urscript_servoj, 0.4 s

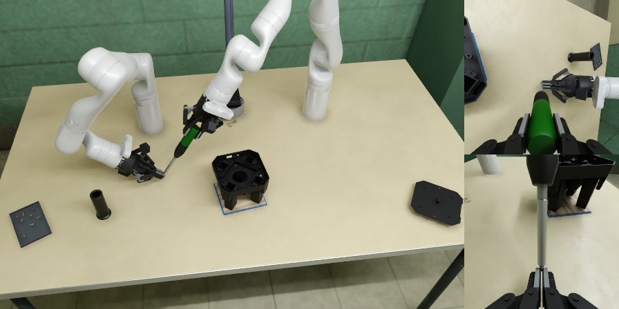R joints -5 56 42 125 115 -83 10, 358 -296 56, 1 76 -64, 100 -1 0, 2. L joints 43 25 -6 95 -28 40 -29, 360 -161 242, -1 -51 -86, 0 -86 51, 31. Camera 1292 -143 1121, -68 7 -73, 12 99 -1
servoj([-0.0822, 0.9805, 0.7387, 2.1751, 2.0026, -1.4551, 0.1808]) # right
rq_move(249) # right
servoj([0.7530, 0.4445, -0.1090, 1.6601, -0.4971, 0.6932, -0.5112]) # left
rq_move(164) # left

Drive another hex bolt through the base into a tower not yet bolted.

servoj([0.0684, 0.8770, 0.8372, 2.2396, 1.9916, -1.3449, 0.0991]) # right
rq_move(254) # right
servoj([0.7535, 0.4459, -0.1146, 1.6586, -0.4878, 0.6860, -0.4881]) # left
rq_move(193) # left
